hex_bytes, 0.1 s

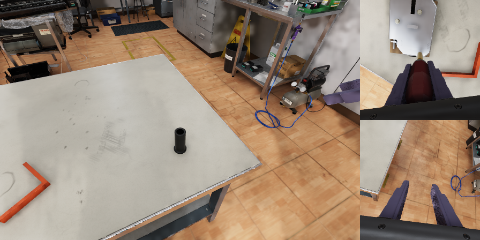R 385 251 346, -14 74 65, 83 -26 49, 46. L -601 368 115, 0 100 0, 35 0 94, 32. Base. Camera 1300, 0 70 71, 100 0 0

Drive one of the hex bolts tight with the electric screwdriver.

800800800800800800A3180180280C800800800FFD800800800
